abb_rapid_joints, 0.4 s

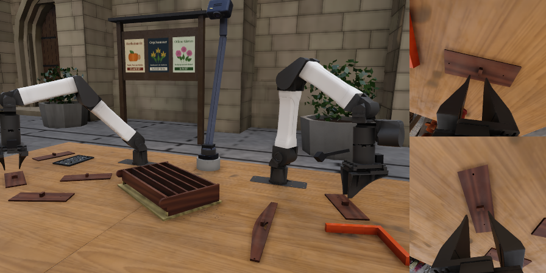R joints -34 45 59 73 90 -91, 427 -600 50, 5 -3 -100, -84 55 -6, 42. L joints -64 1 120 53 90 44, 201 518 45, 4 8 -100, -95 -31 -7, 31. Camera 1119 433 368, -91 -37 -19, -38 93 1
T_ROB_R: MoveAbsJ [-34.0,44.7,58.7,73.4,89.9,-90.8], vmax, fine, tool0;
T_ROB_R: g_MoveTo 42.1;
T_ROB_L: MoveAbsJ [-64.2,1.5,120.2,53.0,89.7,44.3], vmax, fine, tool0;
T_ROB_L: g_MoveTo 30.7;

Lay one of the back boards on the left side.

T_ROB_R: MoveAbsJ [-34.0,47.1,59.8,73.1,89.9,-90.9], vmax, fine, tool0;
T_ROB_L: MoveAbsJ [-64.2,6.7,119.9,53.0,89.7,44.4], vmax, fine, tool0;
